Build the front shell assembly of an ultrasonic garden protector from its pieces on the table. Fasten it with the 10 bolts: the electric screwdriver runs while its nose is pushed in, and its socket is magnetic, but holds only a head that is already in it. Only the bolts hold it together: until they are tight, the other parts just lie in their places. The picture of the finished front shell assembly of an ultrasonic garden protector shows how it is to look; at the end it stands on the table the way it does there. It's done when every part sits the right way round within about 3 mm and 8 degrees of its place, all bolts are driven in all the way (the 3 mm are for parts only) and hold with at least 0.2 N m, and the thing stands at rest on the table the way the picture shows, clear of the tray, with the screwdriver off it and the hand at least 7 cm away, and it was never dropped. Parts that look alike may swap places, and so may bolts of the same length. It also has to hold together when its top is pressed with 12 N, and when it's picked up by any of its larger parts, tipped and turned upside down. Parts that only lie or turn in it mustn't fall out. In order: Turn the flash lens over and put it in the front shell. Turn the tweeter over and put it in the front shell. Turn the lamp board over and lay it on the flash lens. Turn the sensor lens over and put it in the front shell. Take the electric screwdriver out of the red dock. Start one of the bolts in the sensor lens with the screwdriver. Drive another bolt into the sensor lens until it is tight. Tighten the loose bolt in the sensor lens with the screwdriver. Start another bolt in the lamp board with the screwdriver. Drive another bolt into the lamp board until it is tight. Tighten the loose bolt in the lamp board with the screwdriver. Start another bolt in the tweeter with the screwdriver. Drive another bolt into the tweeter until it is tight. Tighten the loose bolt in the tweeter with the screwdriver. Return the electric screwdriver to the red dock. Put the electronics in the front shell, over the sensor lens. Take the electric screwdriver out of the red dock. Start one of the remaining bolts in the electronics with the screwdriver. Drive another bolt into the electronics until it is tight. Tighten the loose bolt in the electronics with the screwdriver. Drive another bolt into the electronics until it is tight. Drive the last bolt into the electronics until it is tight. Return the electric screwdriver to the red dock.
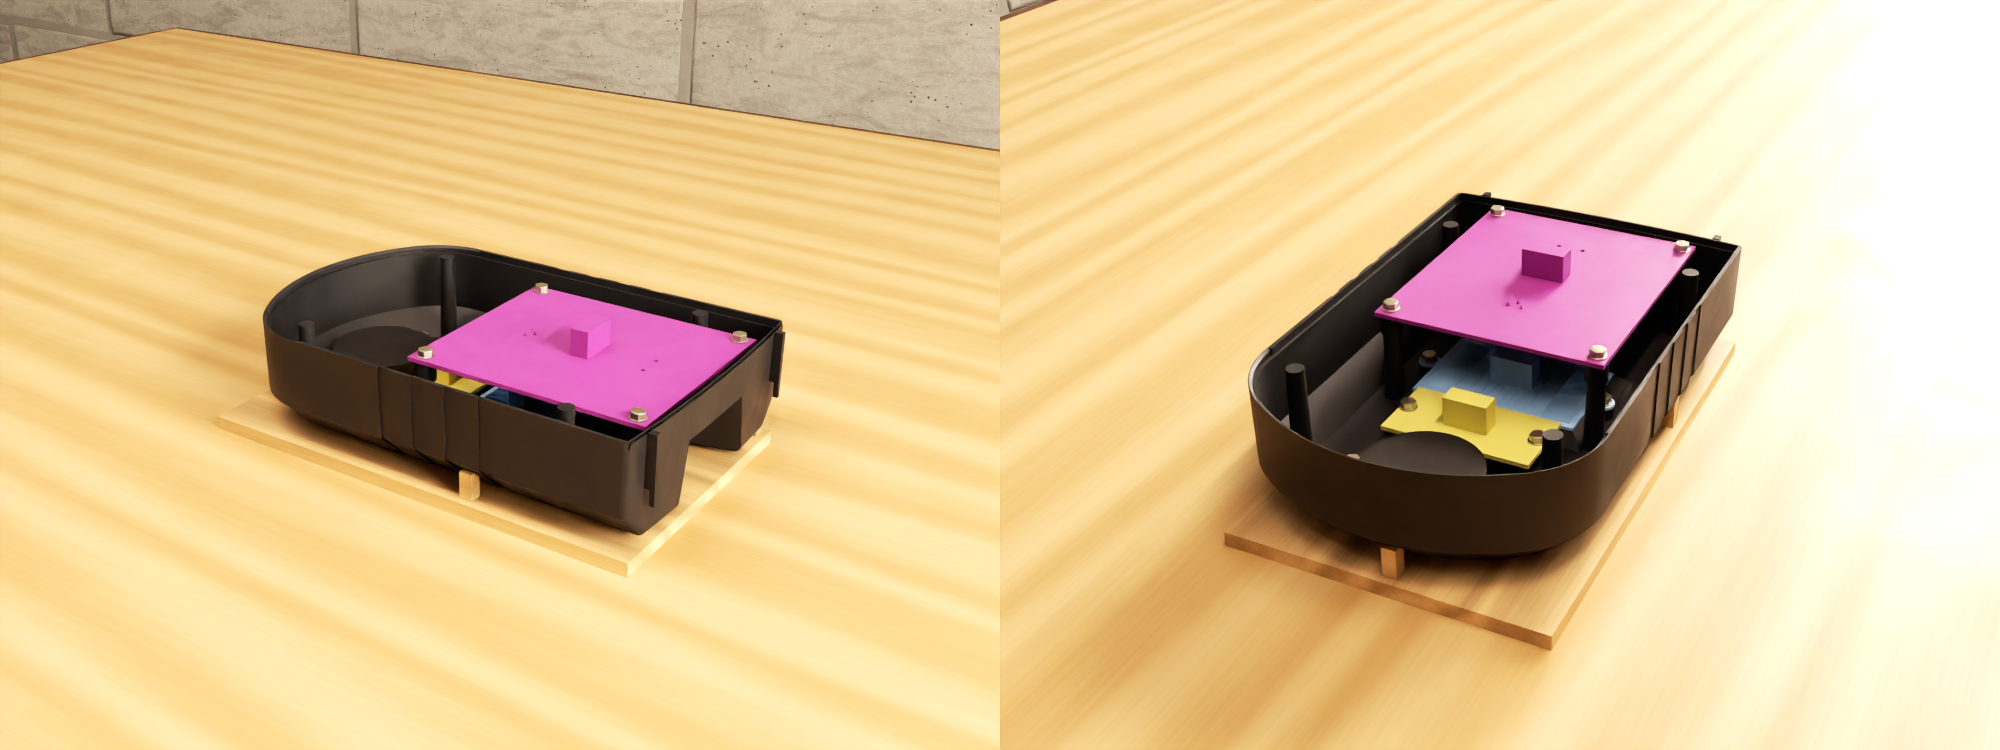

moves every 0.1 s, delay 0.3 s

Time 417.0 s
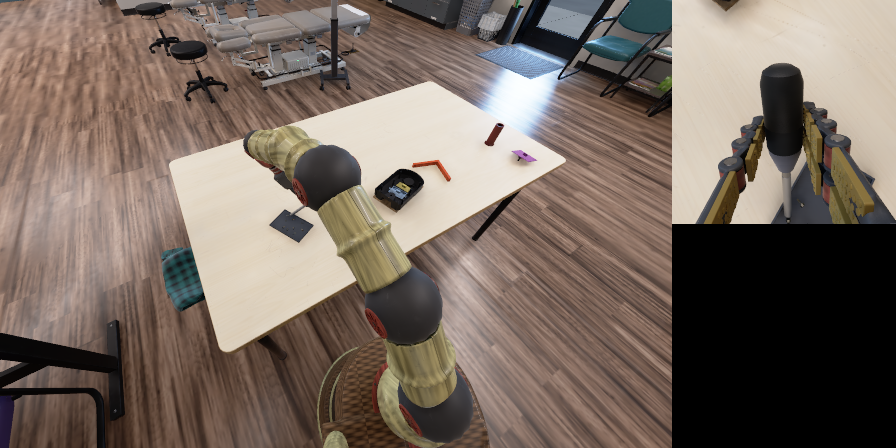C554 R477672399552585500500501400036e494570318

R501497499
hold
hold
hold
hold
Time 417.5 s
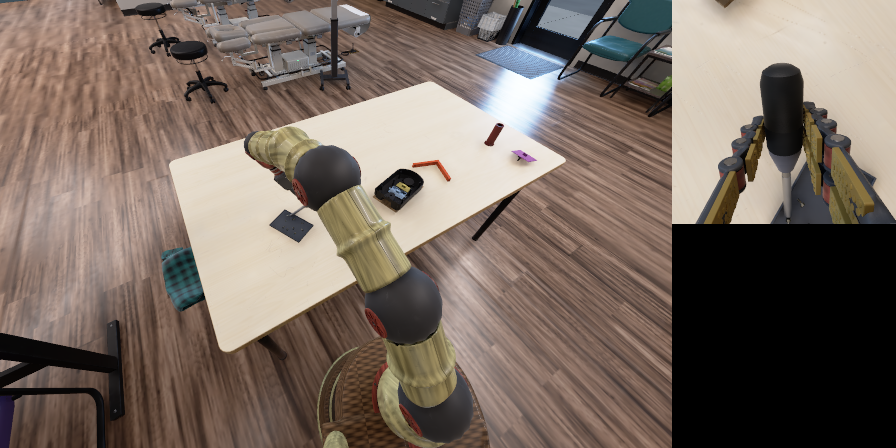C554 R477673399552585501500501400036e494570318

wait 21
R500496499
R499495499
R498494498
R497495498500501500500
R497496499
R497498499
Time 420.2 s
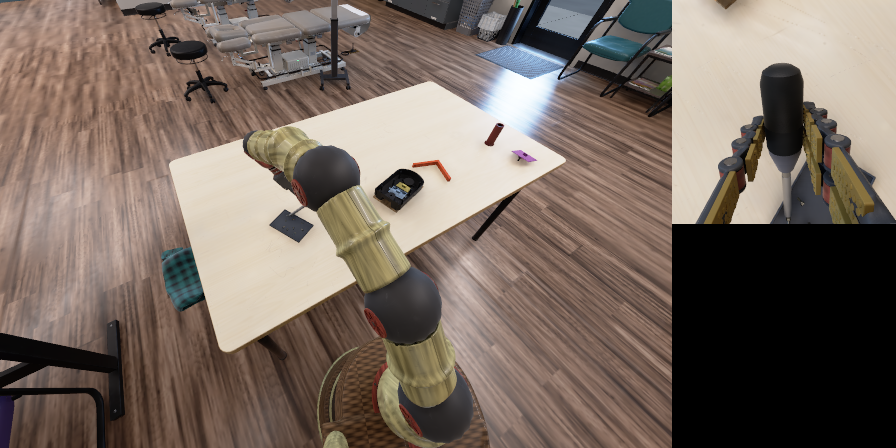C554 R476672399552585501500501400036e494571318

R497500499
R497500499
R497500500500498500500
R496499501500495500500
R493499503500490499500
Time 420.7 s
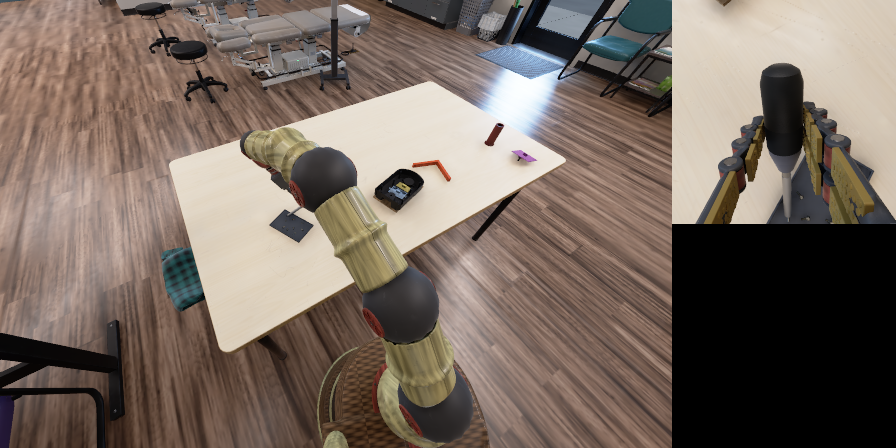C554 R474672399552585500499500400036e493571318

R489499505500485499500
R487499506500484499500
R487499506501484499500
R488499506501484499500
R488499505500484499500
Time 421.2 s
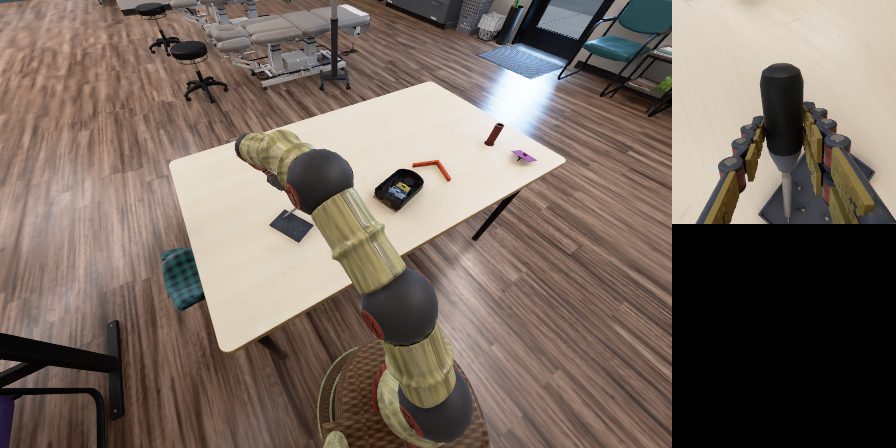C554 R470673401551585508515500401036e491571317

R487499504500485499500
R486498504501485499500
R488498504501487499500
R491498502501490499500
R496498501
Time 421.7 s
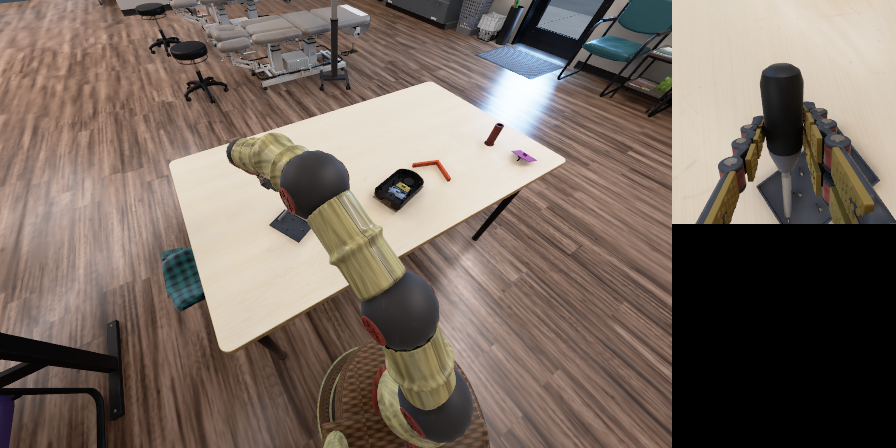C554 R463673404547586521541500409036e489570314

R499498500501498499500
hold
hold
hold
hold
